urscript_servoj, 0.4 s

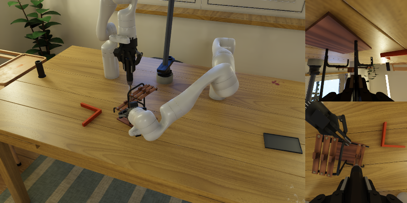R joints 63 20 29 92 -10 71 -38, 380 -42 268, 1 -1 -100, -10 -100 0, 30. L joints 171 -85 119 58 4 86 -68, 472 -6 96, -69 -59 -42, 64 -76 0, 6. Camera 1344 449 814, -77 -30 -57, -36 93 -1
servoj([1.1008, 0.3430, 0.5066, 1.6093, -0.1666, 1.2339, -0.6624]) # right
rq_move(164) # right
servoj([2.9823, -1.4755, 2.0782, 1.0191, 0.0678, 1.5084, -1.1874]) # left
rq_move(237) # left

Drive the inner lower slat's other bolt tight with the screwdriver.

servoj([1.1730, 0.3052, 0.4831, 1.6892, -0.1507, 1.1814, -0.7509]) # right
rq_move(194) # right
servoj([2.9808, -1.4802, 2.0839, 1.0273, 0.0772, 1.4949, -1.1812]) # left
rq_move(255) # left
